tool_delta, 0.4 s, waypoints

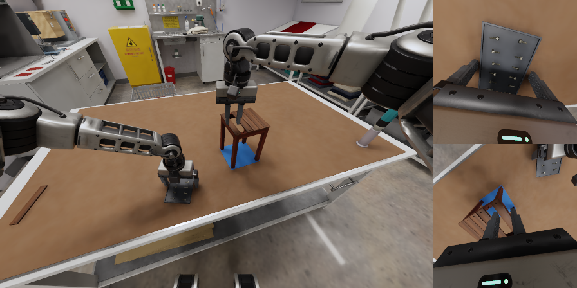R 55 277 400, 0 100 0, -100 0 -3, 25. L -137 507 299, 0 100 0, 100 0 -4, 110. Base. Head 0 44. Camera 520, 0 70 72, 100 0 0

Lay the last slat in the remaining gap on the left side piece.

R500500500 L500499500500500500500 B500500500
